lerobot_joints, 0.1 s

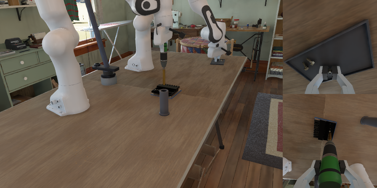R joints 29 -8 13 140 2 47 33, 407 -44 1013, 0 0 -100, 14 -99 0, 35. L joints -25 35 -10 122 14 24 -66, 517 689 778, 0 0 -100, -36 -93 0, 8. Camera 875 -1063 1251, -47 79 -39, 87 49 -6
{"right_j1.pos": 29.0, "right_j2.pos": -7.6, "right_j3.pos": 13.3, "right_j4.pos": 139.8, "right_j5.pos": 2.2, "right_j6.pos": 47.4, "right_j7.pos": 32.6, "right_grip.pos": 43, "left_j1.pos": -24.5, "left_j2.pos": 35.4, "left_j3.pos": -9.8, "left_j4.pos": 121.8, "left_j5.pos": 13.6, "left_j6.pos": 24.3, "left_j7.pos": -66.1, "left_grip.pos": 10}

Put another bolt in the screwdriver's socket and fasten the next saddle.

{"right_j1.pos": 29.0, "right_j2.pos": -7.7, "right_j3.pos": 13.3, "right_j4.pos": 139.8, "right_j5.pos": 2.2, "right_j6.pos": 47.6, "right_j7.pos": 32.5, "right_grip.pos": 31, "left_j1.pos": -24.5, "left_j2.pos": 35.4, "left_j3.pos": -9.8, "left_j4.pos": 121.8, "left_j5.pos": 13.6, "left_j6.pos": 24.2, "left_j7.pos": -66.1, "left_grip.pos": 29}
